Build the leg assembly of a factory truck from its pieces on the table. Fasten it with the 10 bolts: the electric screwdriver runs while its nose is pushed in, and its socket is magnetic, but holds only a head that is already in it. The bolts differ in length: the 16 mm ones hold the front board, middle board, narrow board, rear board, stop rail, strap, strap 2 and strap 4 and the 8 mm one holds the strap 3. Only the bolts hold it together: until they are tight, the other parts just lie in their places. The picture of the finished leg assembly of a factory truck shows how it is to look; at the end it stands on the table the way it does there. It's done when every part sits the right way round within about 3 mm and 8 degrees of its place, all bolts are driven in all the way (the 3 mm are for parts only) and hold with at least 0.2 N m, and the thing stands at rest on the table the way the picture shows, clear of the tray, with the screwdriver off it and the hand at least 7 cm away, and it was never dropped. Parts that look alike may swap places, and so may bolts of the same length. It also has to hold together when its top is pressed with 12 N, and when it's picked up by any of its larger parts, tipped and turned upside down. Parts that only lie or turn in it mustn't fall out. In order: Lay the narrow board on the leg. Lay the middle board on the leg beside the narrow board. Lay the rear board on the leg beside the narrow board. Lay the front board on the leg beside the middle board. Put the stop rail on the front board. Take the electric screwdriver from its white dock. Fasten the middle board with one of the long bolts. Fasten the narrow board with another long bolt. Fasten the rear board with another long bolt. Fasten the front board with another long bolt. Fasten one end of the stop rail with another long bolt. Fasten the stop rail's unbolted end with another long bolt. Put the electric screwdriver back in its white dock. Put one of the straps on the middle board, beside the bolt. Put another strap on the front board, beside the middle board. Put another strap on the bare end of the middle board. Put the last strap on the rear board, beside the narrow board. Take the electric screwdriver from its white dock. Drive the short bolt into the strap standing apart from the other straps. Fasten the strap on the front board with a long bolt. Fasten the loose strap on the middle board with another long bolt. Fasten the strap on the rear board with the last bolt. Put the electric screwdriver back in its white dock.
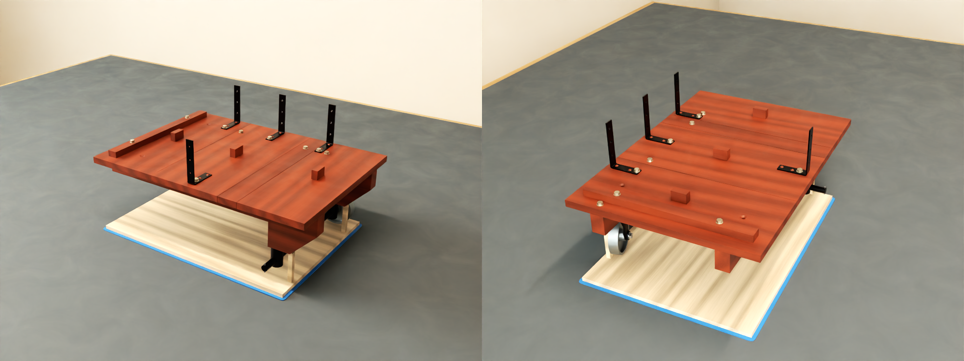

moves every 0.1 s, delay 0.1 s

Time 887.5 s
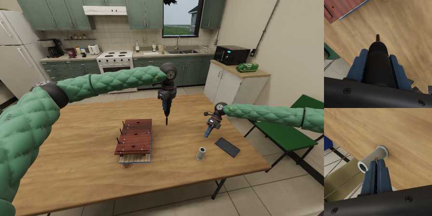C537 R565654375452575455553566553002e668567308 L503600385499600500566501575036e383555345

R456491505506478526500 Le506502502
R456490506507480526500e475519532
R456489505507481526500 Le505500502
R456489504508483526500
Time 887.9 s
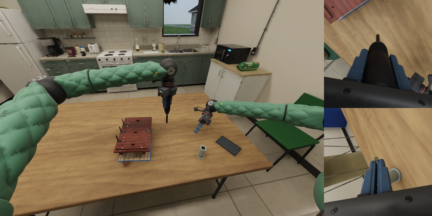C537 R547647377442560445508571570002e659570319 L503596385499600500566501575036e383551345

R456493503508484527500e471527527
R456490506509485528500
R457492505509486529500
R457494504509488529500
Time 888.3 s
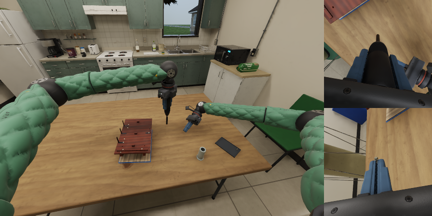C537 R530647380435543437465557575002e649582329 L503599385499600500566501575036e383553345

R457491506510489530500e468532522
R457491506511491530500
R459492506511492529500
R463492504509494526500
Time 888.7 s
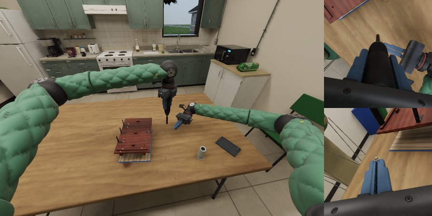C537 R512643383430524433437524574002e638594335 L503597384499600500566501575036e384552345

R470494503507496520500
R480495502505498514500
R487496501504499509500
R494498499502500504500
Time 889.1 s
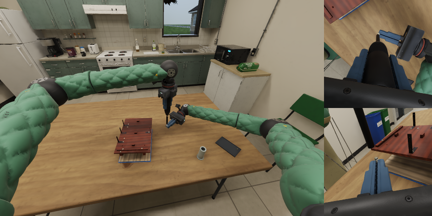C537 R503641385429513431431503572002e631602337 L504598384499600500566501575036e384552345

hold
hold
hold
hold
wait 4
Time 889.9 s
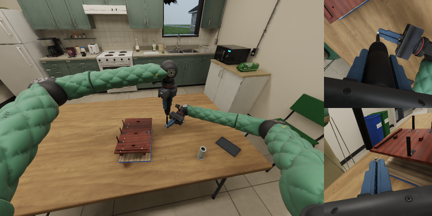C537 R503641385428513431431502572002e631602338 L504598384499600500566501575036e384552345

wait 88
L499498499
L497503500
L495508501
L496509501
R499498499 L498506500
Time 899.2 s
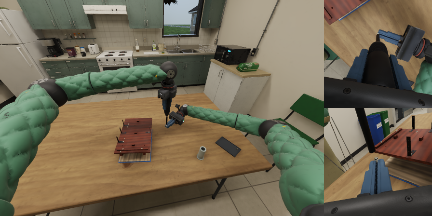C537 R503641385428513431431502572002e631602338 L503601385499600500566501575036e383554345

L499502499
L499499499
L499498498
hold
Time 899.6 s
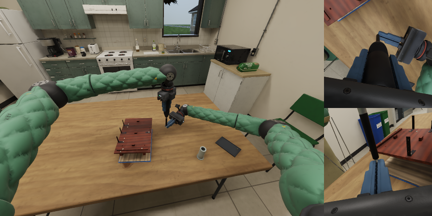C537 R503641385428513431431502572002e631602338 L503602385499600499566501575036e383555345

L499498497
L500498498
L500498499
L500498500500505500500
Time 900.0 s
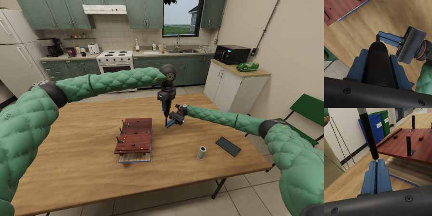C537 R503641385429513431431502572002e631602338 L503602385499600500566501575036e383555345

L499498500500525500500
L499499499500546500500
L499499499500556500500
R500497499 L500498499500559500500
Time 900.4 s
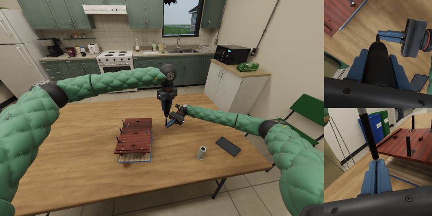C537 R503641385428513431431502572002e631602338 L503603385499600500592501540036e383555345

L500497499500558500500
R499499499 L501497498501559499500
L501497498501558499500
R499498498 L499497499500483500500
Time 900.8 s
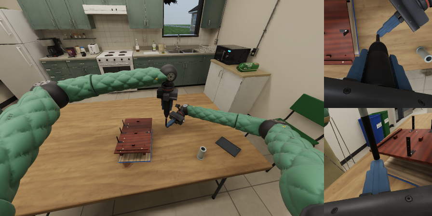C537 R503641385428513431431502572000e631602338 L503603385498600501591502458036e384555345

hold
hold
hold
hold
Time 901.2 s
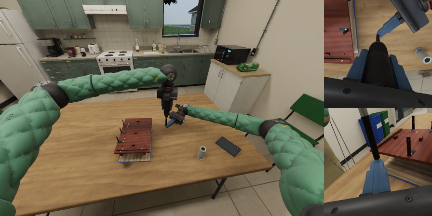C537 R503641385428513431431502572000e631602338 L503603385498600500599502483036e384555345

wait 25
R499498499500500500516
hold
hold
hold
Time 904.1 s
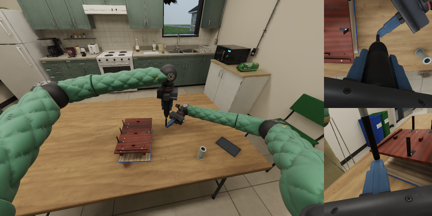C537 R503641385428513431431502572014e631602338 L503603385498600500599502483036e384555345

hold
hold
R502499501
R506500505
R513502510501500499500 L499494498
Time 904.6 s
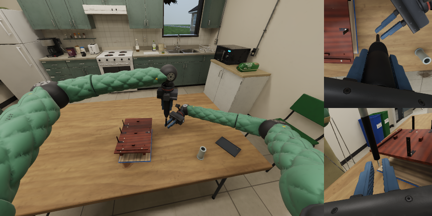C537 R504641386428513431431502572016e631602338 L503603385498600500599502483036e384555345

R519504513503500496500 L499488498500499500500
R529505514506500493505 L494479498500496500500
R541505511508500490500e513482498 L485470498500491500500
R551505505510501487503 L472469498501486500500
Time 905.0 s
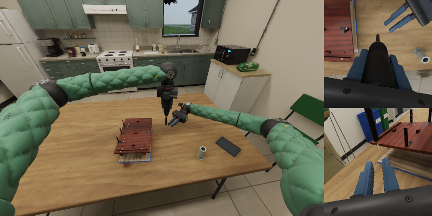C537 R514643391430521432431502572018e636597336 L501597385498600500599502487036e382552344

R554504499511501486500 L459475497501483500500
R555505494511500486500 L451483496500482500500
R555504492511500486500e527477481 L447492497500481500500
R555504490511501485500 L447498497500481500500
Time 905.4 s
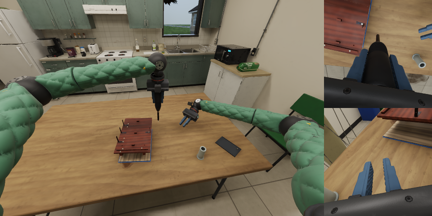C537 R537646391435545438433505574019e650586327 L484589385499600500599501512036e365549336

R554504489511501486500 L448501497500482500500
R557505487512501486503 L446503497500482500500
R556503485512501486500 L446505498500482500500e465505474
R555502485511501486504 L447508497500482500500
